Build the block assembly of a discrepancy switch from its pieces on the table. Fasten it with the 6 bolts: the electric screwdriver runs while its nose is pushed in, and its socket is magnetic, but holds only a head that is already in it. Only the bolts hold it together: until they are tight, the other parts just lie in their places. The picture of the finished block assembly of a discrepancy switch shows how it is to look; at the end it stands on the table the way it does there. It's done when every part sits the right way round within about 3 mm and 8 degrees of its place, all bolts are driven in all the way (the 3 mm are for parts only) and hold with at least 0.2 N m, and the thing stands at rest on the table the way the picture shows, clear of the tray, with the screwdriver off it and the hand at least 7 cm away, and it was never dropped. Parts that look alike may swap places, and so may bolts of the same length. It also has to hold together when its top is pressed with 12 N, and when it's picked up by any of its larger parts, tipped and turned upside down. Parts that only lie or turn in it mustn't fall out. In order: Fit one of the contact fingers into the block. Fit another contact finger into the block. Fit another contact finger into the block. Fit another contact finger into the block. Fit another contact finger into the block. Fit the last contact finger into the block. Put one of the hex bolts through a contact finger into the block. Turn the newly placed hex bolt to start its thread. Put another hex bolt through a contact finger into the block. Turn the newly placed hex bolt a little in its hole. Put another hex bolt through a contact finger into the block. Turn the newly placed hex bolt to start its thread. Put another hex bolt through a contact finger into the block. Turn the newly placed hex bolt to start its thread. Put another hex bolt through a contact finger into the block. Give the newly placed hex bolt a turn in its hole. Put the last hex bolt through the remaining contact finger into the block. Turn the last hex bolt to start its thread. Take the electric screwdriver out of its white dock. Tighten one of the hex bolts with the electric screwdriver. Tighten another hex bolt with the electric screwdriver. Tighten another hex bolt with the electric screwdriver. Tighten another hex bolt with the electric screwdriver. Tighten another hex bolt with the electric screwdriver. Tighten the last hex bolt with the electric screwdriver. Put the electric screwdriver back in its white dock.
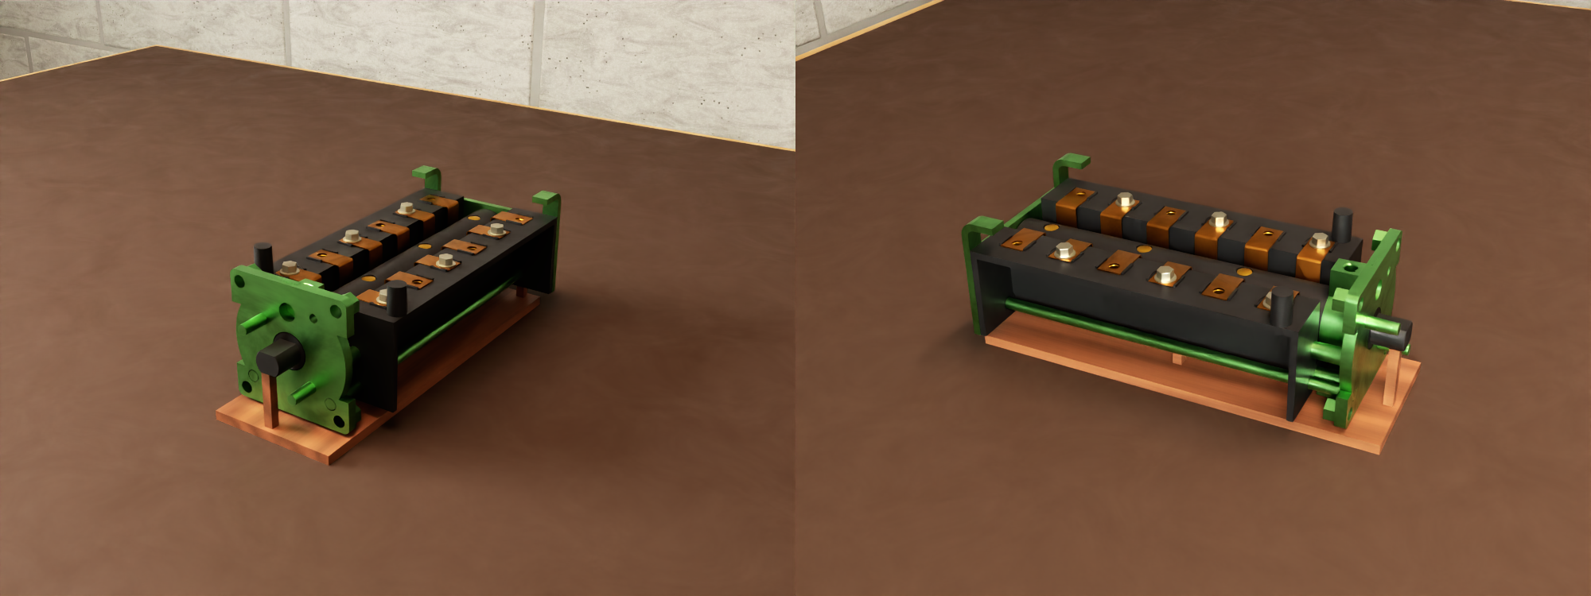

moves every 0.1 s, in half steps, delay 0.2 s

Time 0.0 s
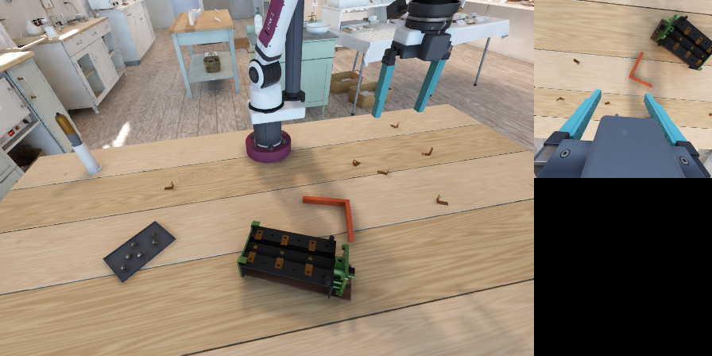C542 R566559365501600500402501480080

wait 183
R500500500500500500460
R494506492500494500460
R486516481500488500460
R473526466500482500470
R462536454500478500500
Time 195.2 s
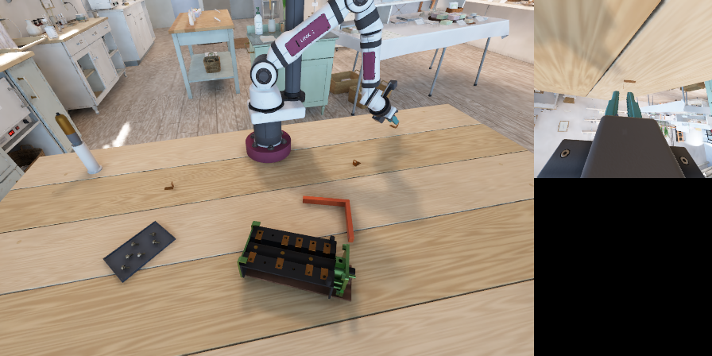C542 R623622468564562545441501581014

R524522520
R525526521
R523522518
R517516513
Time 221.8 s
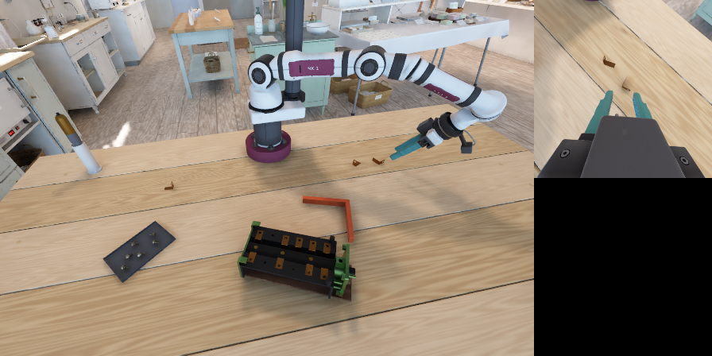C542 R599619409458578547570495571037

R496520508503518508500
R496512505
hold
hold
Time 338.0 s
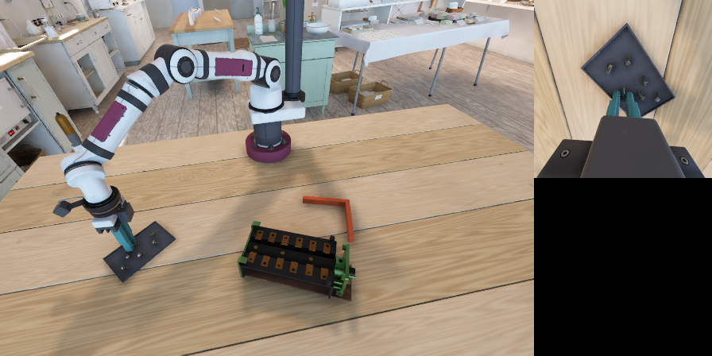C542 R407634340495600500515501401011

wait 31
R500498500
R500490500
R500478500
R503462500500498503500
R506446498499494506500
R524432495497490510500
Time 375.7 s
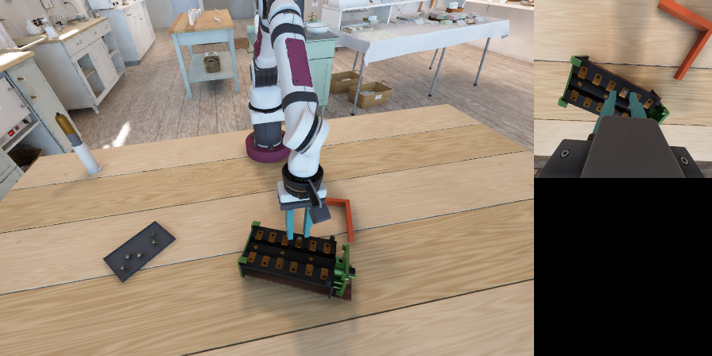C542 R511609327499600500597501524024

R407488484501448502500
R402494484501450502500
R400498488501450502500
R401500493501452502500
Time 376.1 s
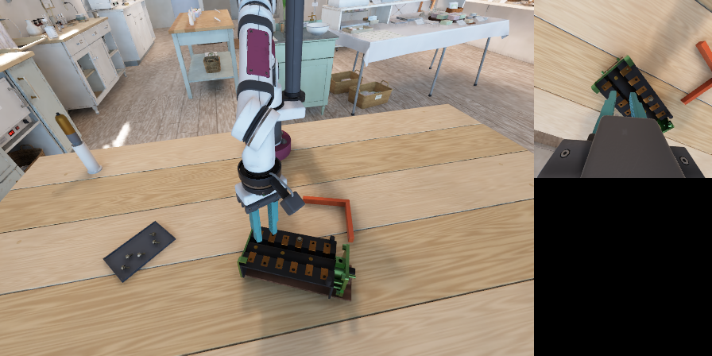C542 R492605323500600500579500561024

R404502493500454503500
R404504493498454501500
R402506494498454501500
R403510499500454503500
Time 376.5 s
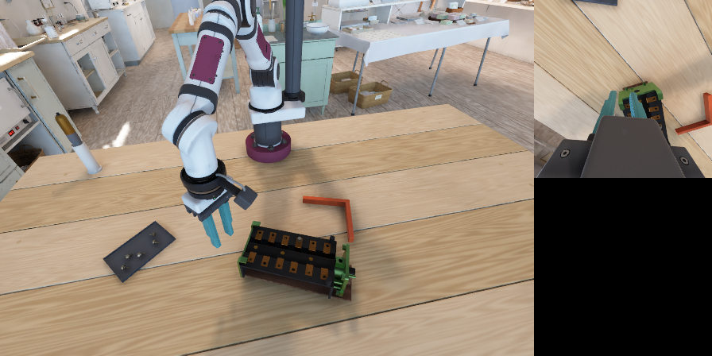C542 R470605321500600500552500585024

R402512501500454503500
R403514506501454502500
R403516509501454502500
R402518511500454503500
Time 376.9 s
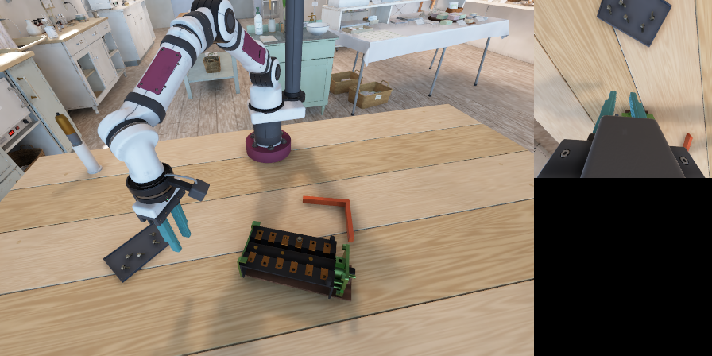C542 R449607321500600499519501598024

R406520514500452503500
R408524517500450503500
R418534520498448501500
R429542522500446500500
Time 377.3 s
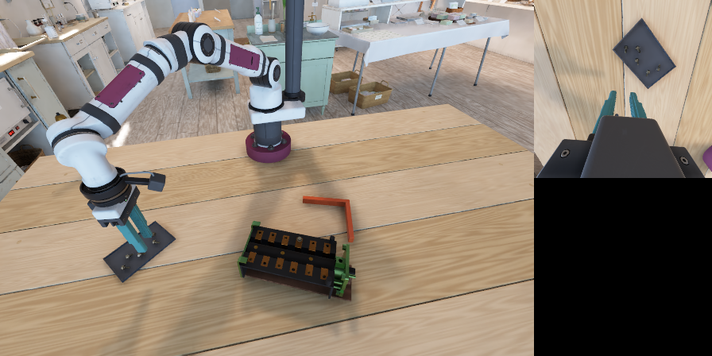C542 R429611325500600500483500598024

R453546517501456502500
R484544509500474503500
R501530504
R501512502
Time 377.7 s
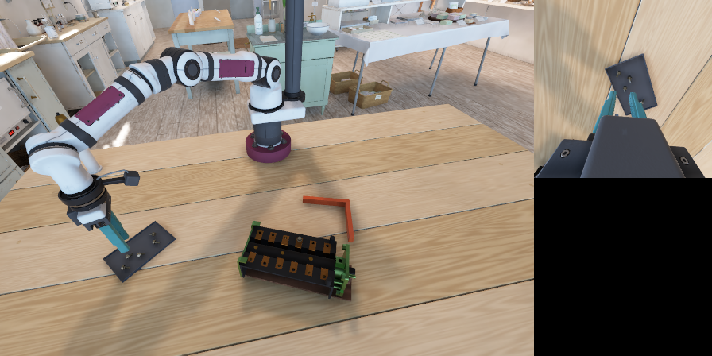C542 R416620329501600500450501587024

hold
R502500499500500500500
hold
R500500500
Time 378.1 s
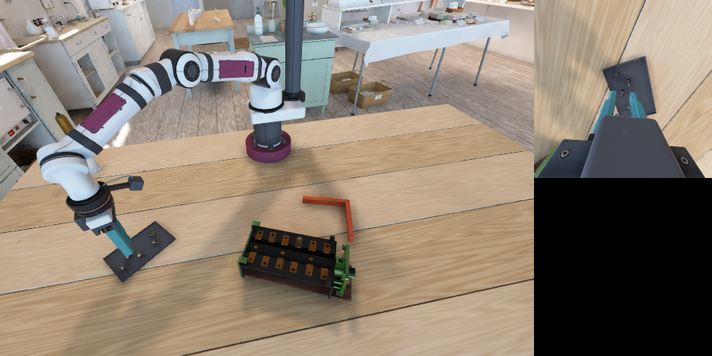C542 R416622330500600499448501585024

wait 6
R500502500
R504520502
R509538506
R510540507
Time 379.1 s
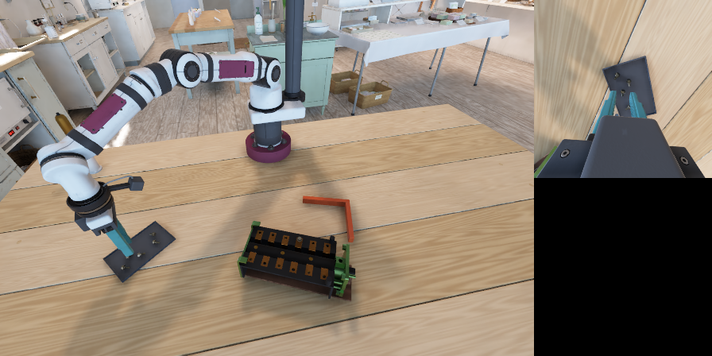C542 R417624330500600499448501586024

R509536506
R505526504
R500516500
R499508498
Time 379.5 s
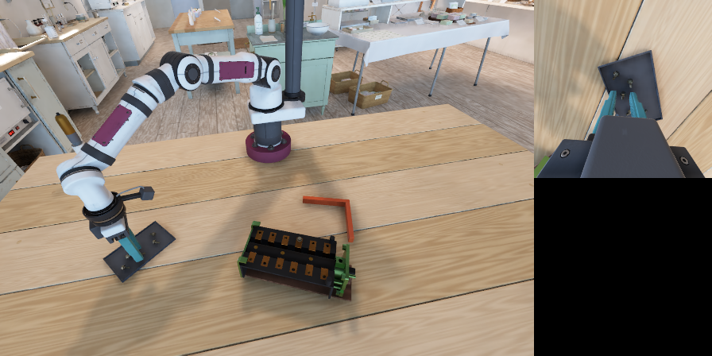C542 R419632331500600499448501586024

R500504500
hold
hold
R500500500500500500476
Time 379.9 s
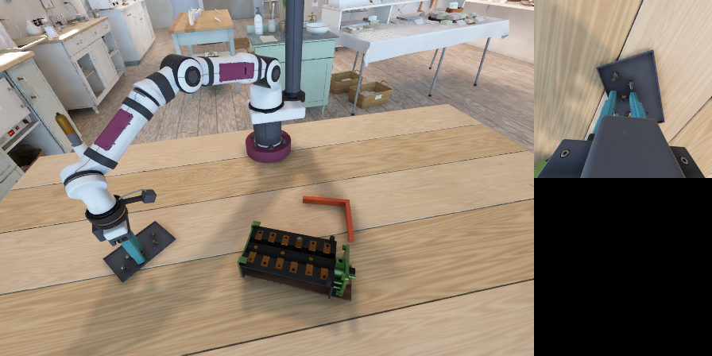C542 R419633331500600499448501586024

hold
hold
hold
hold
hold
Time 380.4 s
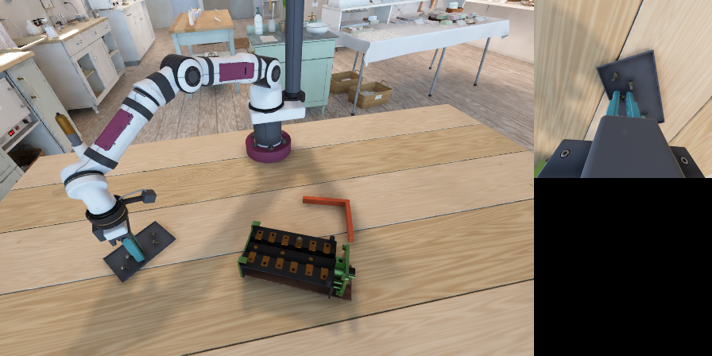C542 R419633331500600499448501585011

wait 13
R500494500
R500484500
R500478500500494500500
R500476500500486500500
R500484500500468500500
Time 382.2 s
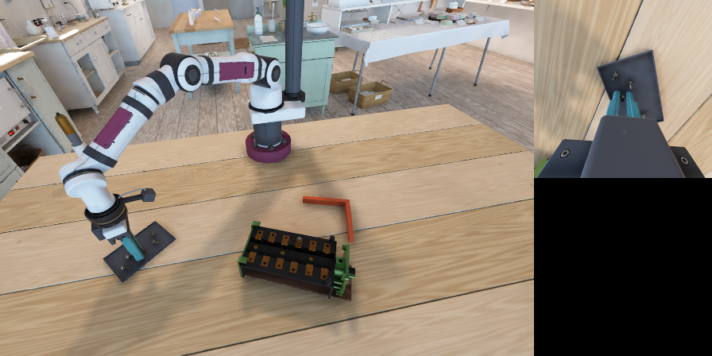C542 R419631331500600499448501585011

R501494502502448499500
R502498503500438500500
R501498502500434500500
R501498502501434502500
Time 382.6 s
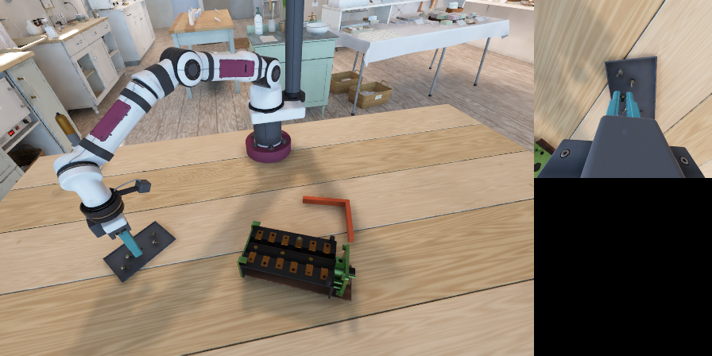C542 R419628331501600499425501566011

R502500503501434502500
R504498502500432500500
R504498502500432500500
R502500503500434500500
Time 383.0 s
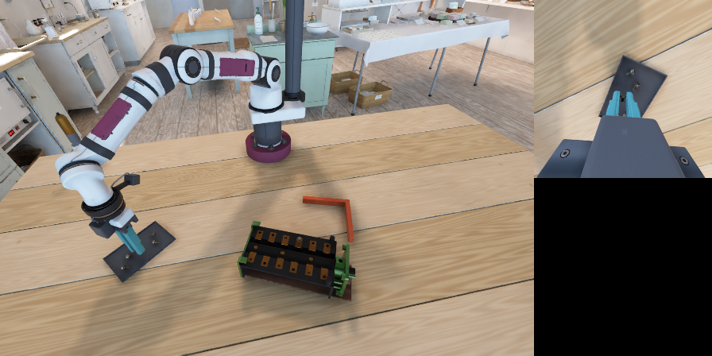C542 R419628333500600499402500520011

R502500503500434500500
R504500502500432500500
R503500500500432500500
R503500500503434500500
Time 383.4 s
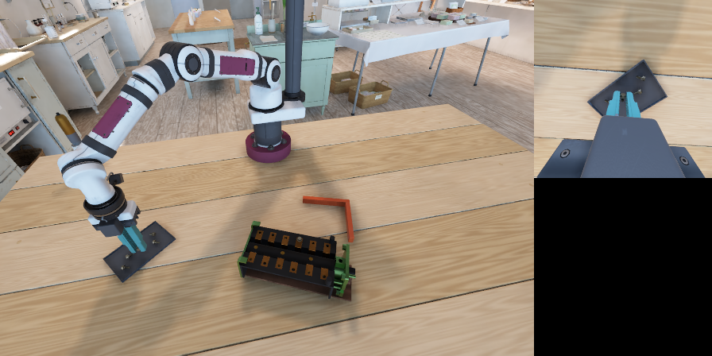C542 R419628334501600499405500469011

R501500502501432502500
R501500502500432500500
R503500500500434500500
R503504500500444500500
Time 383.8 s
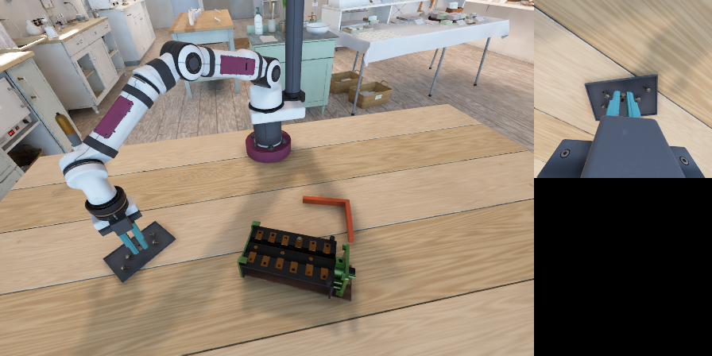C542 R419628334500600500433500426011

R501506502500458500500
R500512500500474500500
R500520500
R500522500500498500500
